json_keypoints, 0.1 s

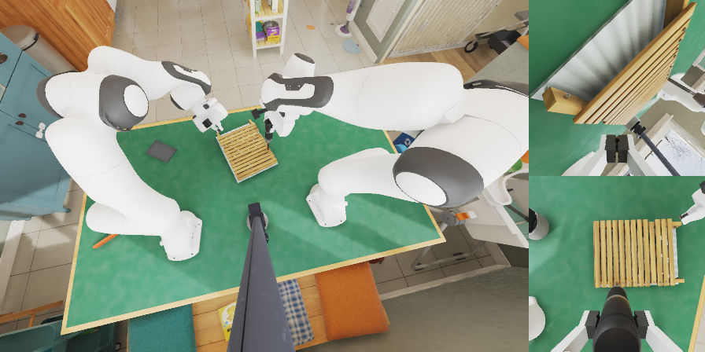R 358 -130 262, -9 39 -92, 97 24 0, 36. L 504 105 103, -57 -46 -68, -13 -77 62, 2. Camera -105 -11 887, 35 -7 -93, -21 -98 0
{"right": {"points": [369.3, -176.2, 372.5, 331.2, -136.4, 262.2, 385.5, -123.2, 262.4]}, "left": {"points": [571.8, 159.8, 185.0, 502.1, 96.6, 109.7, 505.0, 113.7, 95.9]}}

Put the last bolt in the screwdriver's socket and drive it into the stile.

{"right": {"points": [369.4, -176.5, 373.6, 348.7, -132.4, 263.4, 368.2, -127.7, 263.5]}, "left": {"points": [579.6, 129.1, 181.6, 506.2, 59.8, 115.6, 505.6, 79.0, 100.7]}}
